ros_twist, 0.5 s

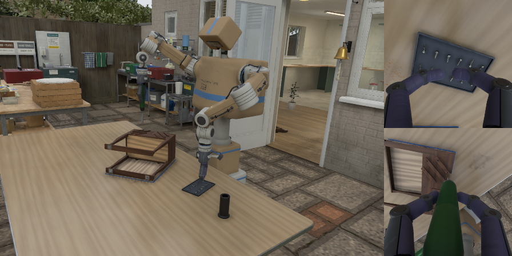R 404 -243 339, 3 3 -100, -70 -71 -4, 23, tips 0 -20 145, 0 20 146. L 343 276 45, 0 0 -100, 75 66 0, 10, tips 0 14 130, 0 -13 130. Base. Camera 1124 1257 654, -56 -78 -28, -82 57 4

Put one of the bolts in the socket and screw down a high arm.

right_twist: {linear: {x: 0.000, y: 0.000, z: 0.000}, angular: {x: 0.00, y: 0.00, z: 0.00}}
right_gripper: {position: 0.008}
right_thumb: {thumb_x: 0.000, thumb_y: 0.000, thumb_z: 0.000}
right_index: {index_x: 0.000, index_y: 0.000, index_z: 0.000}
left_twist: {linear: {x: -0.005, y: 0.002, z: -0.034}, angular: {x: 0.00, y: -0.01, z: -0.57}}
left_gripper: {position: 0.011}
left_thumb: {thumb_x: 0.000, thumb_y: 0.000, thumb_z: 0.000}
left_index: {index_x: 0.000, index_y: 0.000, index_z: 0.000}
cmd_vel: {linear: {x: 0.000, y: 0.000}, angular: {z: 0.000}}
